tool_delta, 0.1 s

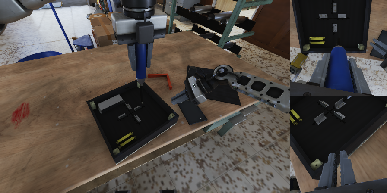R 131 418 349, -74 68 -2, -3 -1 100, 8. L -13 194 296, 0 100 0, 94 0 35, 31. Base. Head -1 48. Camera 1273, 0 75 67, 100 0 0

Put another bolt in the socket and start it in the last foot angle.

R473521488501466500501 L504485520500500500469 B500500500
